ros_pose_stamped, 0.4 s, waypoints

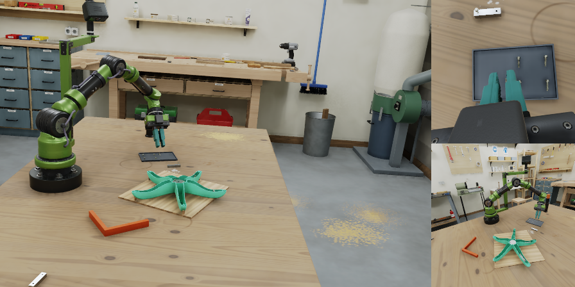R 307 357 53, 25 -52 -82, -90 -43 0, 12. Camera 527 -1404 626, 1 95 -30, 100 2 7
pose: {position: {x: 0.3073, y: 0.3571, z: 0.0526}, orientation: {x: 0.805, y: -0.510, z: 0.257, w: 0.162}}
gripper: {position: 0.0121}

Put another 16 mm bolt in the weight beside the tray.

pose: {position: {x: 0.3048, y: 0.3610, z: 0.0376}, orientation: {x: 0.799, y: -0.504, z: 0.276, w: 0.174}}
